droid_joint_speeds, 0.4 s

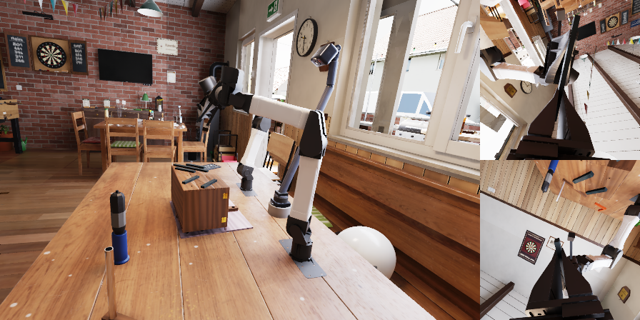R joints 8 -17 84 53 29 -64, 341 -130 392, 30 92 -25, -81 11 -57, 7. L joints 43 -2 82 2 38 -26, 299 -86 460, -9 -99 9, 84 -3 54, 7. Camera 474 923 483, -28 -93 -24, -96 27 7

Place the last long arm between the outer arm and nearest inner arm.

[0.00, 0.00, 0.00, 0.00, 0.00, 0.00, 0.66, 0.00, 0.00, 0.00, 0.00, 0.02, 0.00, 1.00]
